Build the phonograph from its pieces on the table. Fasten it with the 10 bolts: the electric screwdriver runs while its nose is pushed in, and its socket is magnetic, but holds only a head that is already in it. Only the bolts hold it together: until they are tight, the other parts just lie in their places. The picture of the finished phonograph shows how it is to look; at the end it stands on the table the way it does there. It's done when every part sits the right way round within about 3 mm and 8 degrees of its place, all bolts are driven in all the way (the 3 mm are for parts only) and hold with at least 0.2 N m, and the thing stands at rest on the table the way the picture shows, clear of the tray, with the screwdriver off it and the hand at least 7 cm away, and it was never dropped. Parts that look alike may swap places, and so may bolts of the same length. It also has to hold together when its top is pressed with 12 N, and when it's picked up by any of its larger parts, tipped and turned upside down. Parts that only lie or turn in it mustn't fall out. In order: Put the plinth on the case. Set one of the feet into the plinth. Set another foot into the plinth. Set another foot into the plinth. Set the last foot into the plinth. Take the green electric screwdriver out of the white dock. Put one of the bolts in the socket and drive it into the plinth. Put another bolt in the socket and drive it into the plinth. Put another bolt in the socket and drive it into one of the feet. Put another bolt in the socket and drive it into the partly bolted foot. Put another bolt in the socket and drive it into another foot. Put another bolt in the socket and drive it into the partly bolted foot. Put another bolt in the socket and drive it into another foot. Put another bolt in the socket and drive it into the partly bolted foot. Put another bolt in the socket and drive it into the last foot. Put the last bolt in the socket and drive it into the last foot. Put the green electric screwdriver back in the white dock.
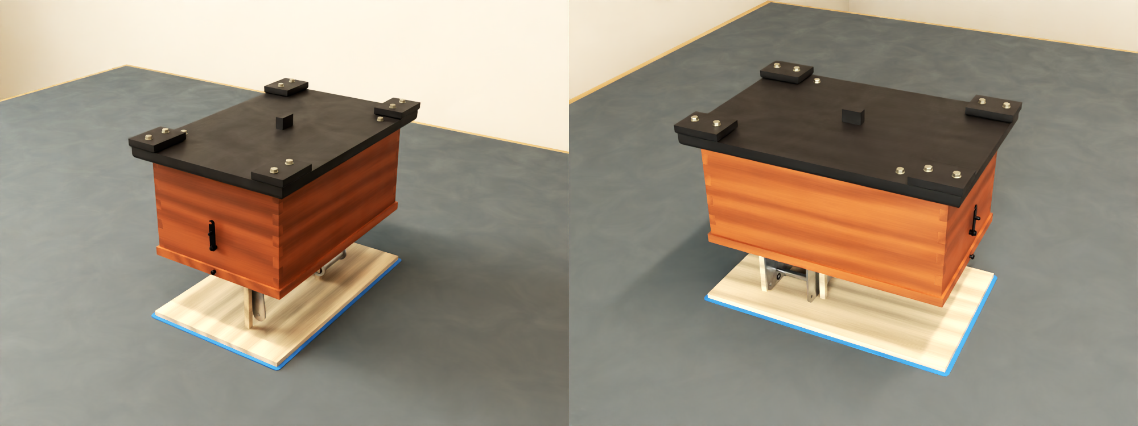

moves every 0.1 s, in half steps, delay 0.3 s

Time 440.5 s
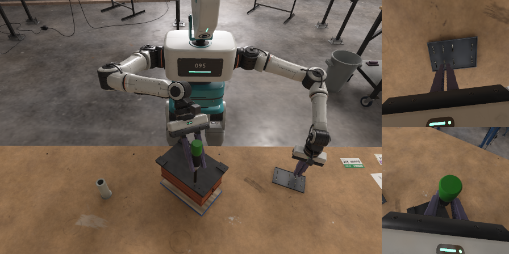C545 R506664363524576440407501463029e424625438 L630741407501600500407500536007e640651478

hold
hold
hold
hold
hold
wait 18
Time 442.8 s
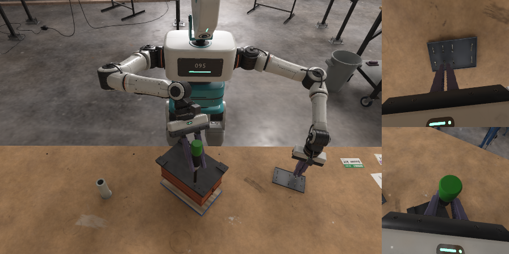C545 R506664363524576440407501463029e424625438 L629741407500600500407500536007e640651478

hold
hold
hold
hold
hold
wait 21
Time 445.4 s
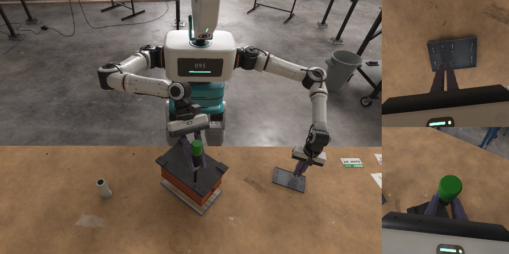C545 R506664363524576440407501463029e424625438 L629741407500600500407500536007e640651478

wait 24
R500502500 L502504501508496496500
R500504500 L501510503518492491500
R500508500 L501514503520492490500
R500510500 L501516503517492493500
R500508500 L503514503510494495500
R500506500 L502508501505498497503
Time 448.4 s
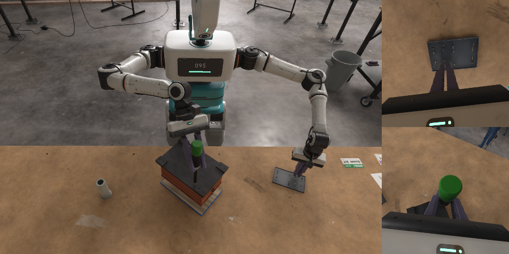C545 R506665363524576440407501463029e424626438 L630742407503600506406501533007e638652474

R499504502 L503504499500500500503
R499504502 L500502500500502500503
R500504500 L500502500500502500503
R500504500 L500502500500500500496
R500502500
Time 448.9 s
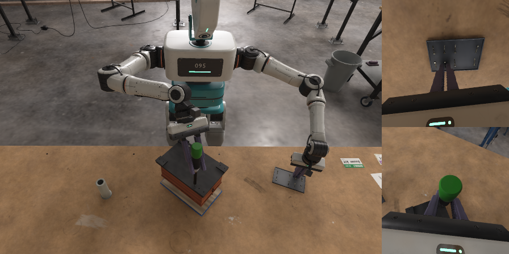C545 R506668363524576440407501463029e423627437 L630745408506599515404502530007e634654468

L500500500
L501500498497500501500
L501500498496500501500
L499502497493500502500
L499504496488500505500
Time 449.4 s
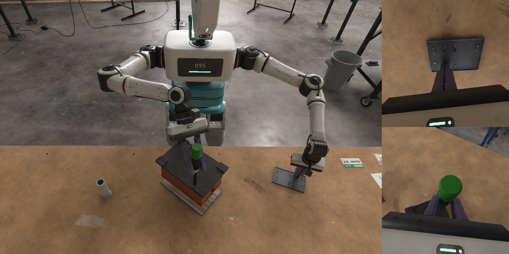C545 R505669363524576440407501463029e423627437 L630745408507599515405502530003e634654468

L501508498485500508500
L500510500485500508495
L500510500488500505500
L500510500493500502500
L500510500497500501500
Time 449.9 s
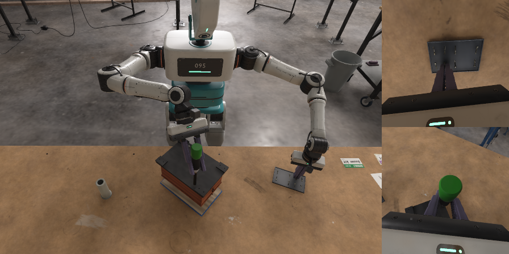C545 R505668363524576440407501463029e423627437 L630746407503600507405501530003e637653473

hold
hold
hold
hold
hold
hold
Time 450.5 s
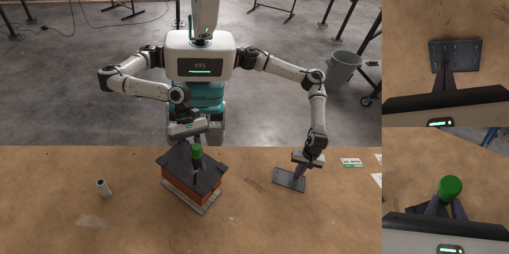C545 R505668363524576440407501463029e423627437 L630746407501600500404501530002e639653477

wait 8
L500508500
R503502499 L500502500
R503506499 L497492501499502502500
R500510500 L489476503498504506500
R499510502 L473462504498510512500
R500508500 L454458506498516520500
R500510500 L432458509495524528500
R498514499 L412460512493530535500
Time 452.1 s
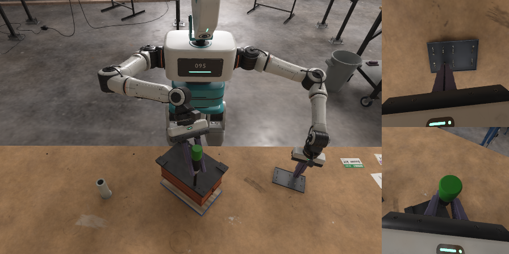C545 R506670363524576440407500463029e423628437 L628742407498600499405498532002e640652478

R498516499 L401462512492534539500
R498516499 L401460514491534541500
R501516498 L403456515488534542500
L402456517486534544500
L401454514482532543500
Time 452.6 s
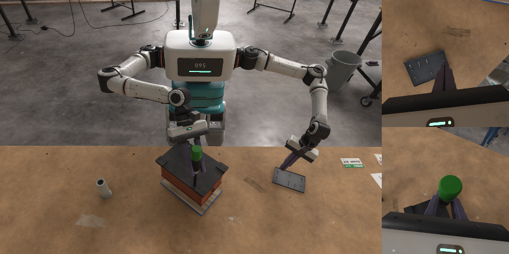C545 R505671363524576440407501463029e423629437 L606731409469595497421476556002e642650484

R500514500 L401452514478528541500e503500509
L403450513476526543500
R501514498 L406452512476526543500
L404456511476524543500
R501514498 L401456512471522543500
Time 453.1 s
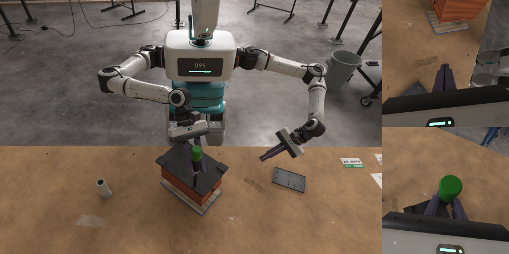C545 R506672363524576439407500463029e423629437 L579718413434575496454464581002e643651487

L403454513469518543500
L405454514468516542500
R501514498 L408454512466514541500
L408454512468512540500e487530481
R501516498 L416458513472510535500
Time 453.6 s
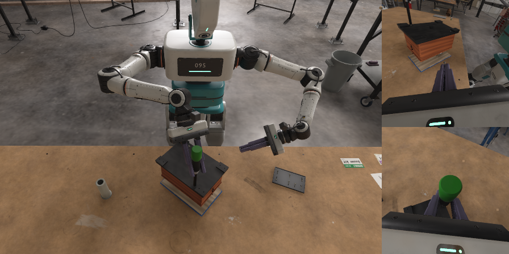C545 R506672363524576440407500463029e423629437 L553705417410543496485476596002e642656486

L432468509479508527500
L452480506486504517500
L468490502493502508500
L483498501
hold
